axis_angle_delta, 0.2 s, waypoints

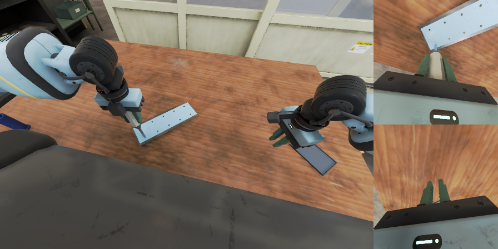R 433 -244 872, 0 0 -100, 93 37 -1, 15. L 386 249 911, 0 0 -100, 17 -99 0, 30. Base. Camera 191 15 1268, 51 12 -85, 22 -97 0

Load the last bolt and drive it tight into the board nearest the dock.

right position: 0.0 0.0 0.0
left position: 0.0 0.0 -0.4; rotation: 0.99 0.00 0.11 0.1; gripper: 1.4
base: 0.0 0.0 0.0
